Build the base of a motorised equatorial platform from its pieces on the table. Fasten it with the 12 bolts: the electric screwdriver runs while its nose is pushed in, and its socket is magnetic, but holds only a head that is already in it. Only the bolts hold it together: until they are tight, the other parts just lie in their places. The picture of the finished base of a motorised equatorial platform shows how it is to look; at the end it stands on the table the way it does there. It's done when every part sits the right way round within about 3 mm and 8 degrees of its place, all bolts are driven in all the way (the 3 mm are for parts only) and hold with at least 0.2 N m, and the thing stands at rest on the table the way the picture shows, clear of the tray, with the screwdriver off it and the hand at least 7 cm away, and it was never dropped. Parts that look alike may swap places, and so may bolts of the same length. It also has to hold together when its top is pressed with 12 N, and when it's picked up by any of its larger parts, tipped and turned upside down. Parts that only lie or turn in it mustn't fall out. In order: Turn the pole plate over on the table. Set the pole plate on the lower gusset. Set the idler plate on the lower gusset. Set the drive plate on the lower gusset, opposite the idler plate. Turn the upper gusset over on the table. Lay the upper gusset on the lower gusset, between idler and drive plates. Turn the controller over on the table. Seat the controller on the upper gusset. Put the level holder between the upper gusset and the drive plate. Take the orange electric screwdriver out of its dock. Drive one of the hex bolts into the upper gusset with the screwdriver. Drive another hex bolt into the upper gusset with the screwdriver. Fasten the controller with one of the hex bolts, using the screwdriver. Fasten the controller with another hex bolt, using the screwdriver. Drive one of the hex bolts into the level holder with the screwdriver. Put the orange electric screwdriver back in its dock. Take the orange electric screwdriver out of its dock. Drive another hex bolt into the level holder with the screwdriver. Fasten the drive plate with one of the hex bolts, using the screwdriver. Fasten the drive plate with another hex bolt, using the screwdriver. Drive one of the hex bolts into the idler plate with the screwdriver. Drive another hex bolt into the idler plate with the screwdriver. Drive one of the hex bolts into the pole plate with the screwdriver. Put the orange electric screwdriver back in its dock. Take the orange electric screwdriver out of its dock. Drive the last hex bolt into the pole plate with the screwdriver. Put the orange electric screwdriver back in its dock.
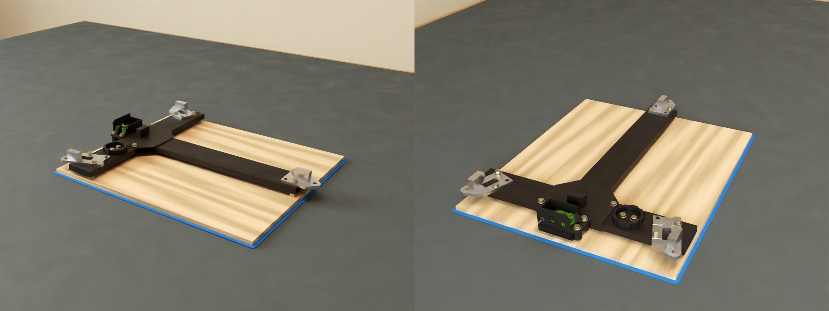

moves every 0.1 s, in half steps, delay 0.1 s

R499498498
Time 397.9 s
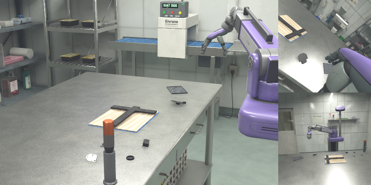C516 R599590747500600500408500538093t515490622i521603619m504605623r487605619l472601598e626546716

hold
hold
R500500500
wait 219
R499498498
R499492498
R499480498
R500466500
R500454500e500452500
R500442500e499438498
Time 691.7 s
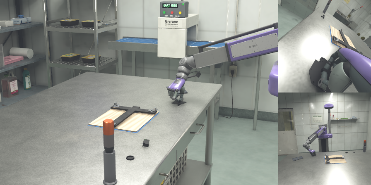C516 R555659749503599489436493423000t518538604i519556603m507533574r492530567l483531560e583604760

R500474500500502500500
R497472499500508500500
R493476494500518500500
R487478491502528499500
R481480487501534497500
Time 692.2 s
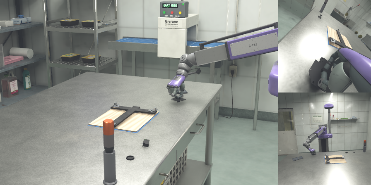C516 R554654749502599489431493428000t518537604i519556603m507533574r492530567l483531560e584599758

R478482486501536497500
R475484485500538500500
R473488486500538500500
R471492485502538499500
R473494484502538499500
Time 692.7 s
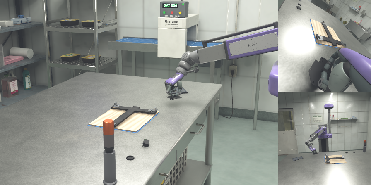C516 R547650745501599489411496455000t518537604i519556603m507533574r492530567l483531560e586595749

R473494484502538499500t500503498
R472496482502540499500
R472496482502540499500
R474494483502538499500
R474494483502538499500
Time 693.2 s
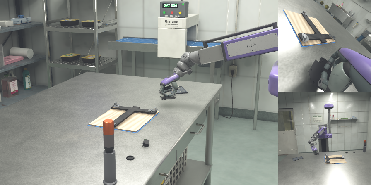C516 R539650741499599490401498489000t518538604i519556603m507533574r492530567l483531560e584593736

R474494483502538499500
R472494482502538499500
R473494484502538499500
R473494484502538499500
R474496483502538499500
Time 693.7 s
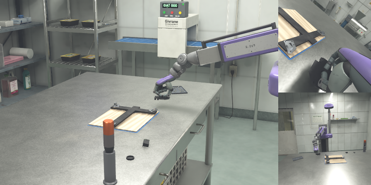C516 R532649737498600492403500525000t518538604i519556603m507533574r492530567l483531560e580591723

R474496483502538499500
R474496483502538499500
R474496483501538497500
R474496482501538497500
R472496482502538499500
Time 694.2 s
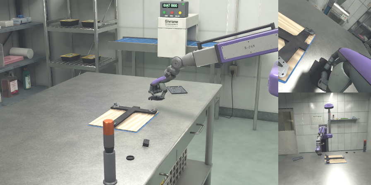C516 R525648733497600494418501557000t518538604i519556603m507533574r492530567l483531560e572591711

R472494482502538499500
R472494482501540497500
R473494484501540497500
R473494484502538499500t500503499
R473496484500538500500
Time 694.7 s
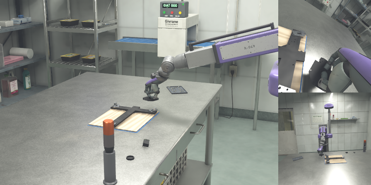C516 R517647728497600496444502583000t518538604i519556603m507533574r492530567l483531560e559590700

R473496484499538498500
R473494484501538497500
R473494484501538497500
R472494482501538497500
R472496482501538497500
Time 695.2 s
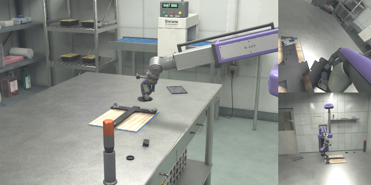C516 R509646724498600498476502597000t517537604i519556603m507533574r492530567l483531560e544589692

R472498482502538499500
R471498485501538497500
R470500483501538497500
R472502482499538498500
R473506484499538498500
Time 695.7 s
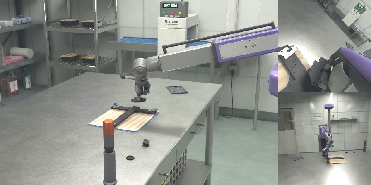C516 R501646719499600500512500599000t517537604i519556603m507533574r492530567l483531560e526590686

R474508488501534497500
R480512490501528497500
R489516492500520500500
R496520495500510500500
R497520499
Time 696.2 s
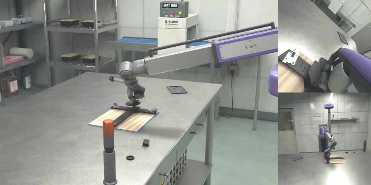C516 R495650716500600501540499592000t517537604i519556603m507533574r492530567l483531560e511594684

R501512502
hold
hold
Rt501503498
hold
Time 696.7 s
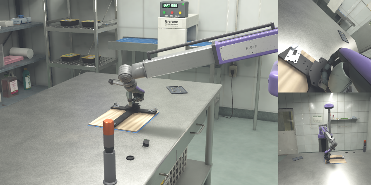C516 R494653716501600501541499591000t517537604i519556603m507533574r492530567l483531560e510597684

hold
hold
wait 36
Rt500503499
hold
hold
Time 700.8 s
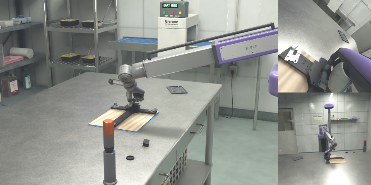C516 R494653716501600501541499591000t518537604i519556603m507533574r492530567l483531560e510597684

Rt500503498
hold
hold
hold
hold
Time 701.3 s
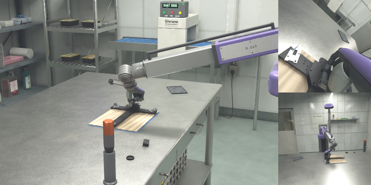C516 R494653716501600501541499591000t518537604i519556603m507533574r492530567l483531560e510597684

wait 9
R502500499502502504500
R502504499502502508500
R502508499502502510500
R504508500502504510500
R504506500
R505504497502500504500
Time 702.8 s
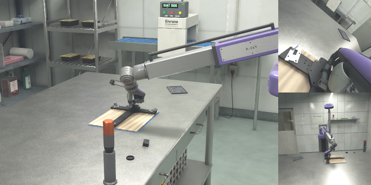C516 R494655715495600502543500590000t518537604i519556603m507533574r492530567l483531560e512598683

R506500495
R508498494500500500500
R507500497
R506504499
R504504500
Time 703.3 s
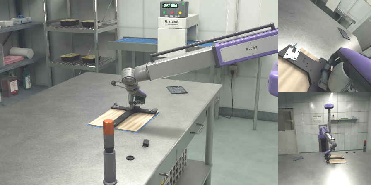C516 R495656714493600503543500590000t518538604i519556603m507533574r492530567l483531560e514599681

hold
Rt500502499
hold
hold
hold
hold
hold
hold
hold
hold
hold
hold
hold
hold
hold
hold
hold
hold
hold
hold
hold
hold
hold
Rt500502500
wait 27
Ri501496498
hold
hold
hold
hold
hold
Ri500498498
Rt500501500i500499500r500500499
Rt500499500i500501500r500499500l499500500
Rr499500500l499500500
Rt500498500i500501500r500501500l501500500
Rr500501500l501500500
Rt500495501i500503501
Rt499492503i499508502m500501503r500500503l500500502
Rt499492503i498509502m500502505r500500505l500499506
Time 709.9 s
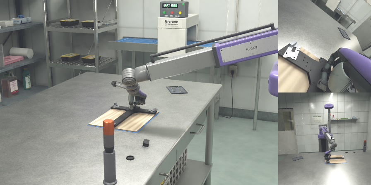C516 R495656714493600503543500590000t518535603i519558603m507533574r492530568l483531559e514600681

Rt499495501m500502510r499501507l500501509
Rm500502509r499501507l500501508
Rt499500500i500501501m500502507r499501505l500502506
R503500501t500502499i500499500m500501503r500500502l500501503
R503492501t500504499i500497499m500499497r500499496l501500498
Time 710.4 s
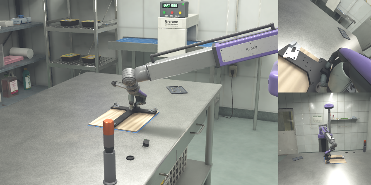C516 R495656714493600503543500590006t517530604i518565604m507536585r491531577l482532569e514600681

R502482499i500496499l501499496
R503472501m500498496
R503468501t500499501i499502501m500501503r500501503l500501502
R503478501i499503501m500501503r500501503l500500504
Rr500501503
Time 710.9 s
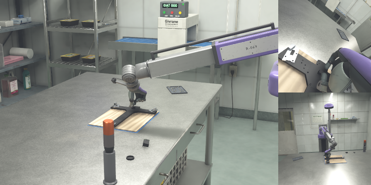C516 R495651714494600503543500590000t517533603i518562604m507535583r491530575l483531566e514595681

Rm499501502l500501502
hold
hold
hold
Rl500500501
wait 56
Rt500499501i500501502
Rt500494506i498508509
Rt501482514i497522515
Rt499469516i497530512
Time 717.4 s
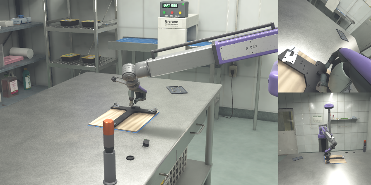C516 R495651714494600503543500590006t517530606i518567608m506536587r491532578l482532571e514595681

Rt496468511i499530504
Rt500479504i501518499
Rt501489500
Rt502494500
Rt498496500
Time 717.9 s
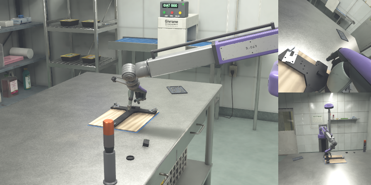C516 R495651714494600503543500590061t517494622i516603619m506536587r491532578l482532571e514595681

hold
Rt498500500
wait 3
R502492499t500503500i500498501
R505480491500498500500t500506500i500495502
R507472483500494500500t500509500i499492503
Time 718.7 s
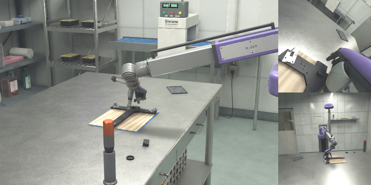C516 R495650714494600503543500590062t515492622i516602619m506536587r491532578l482532571e514594681

R511476472500486500500t500510500i499490503
R512484461500476500500t500511500i500490502
R514490451499468498500t500511500i500490502
R518492445499464498500t500510500i500490501
R518494440499462498500t500508500i500491501
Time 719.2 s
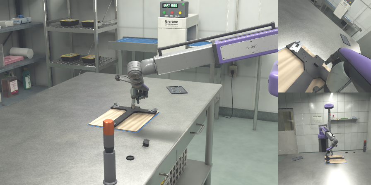C516 R498646704494600502524500597039t515508622i515587623m506536587r491532578l482532571e521590673

R518496440500462500500t500506499i500491500
R516498441500462500500t500505500i500490500
R519498442499462498500t500505500i500491500
R519498442499462498500t500506500i500496500
R519498442499462498500t500507500i499497500
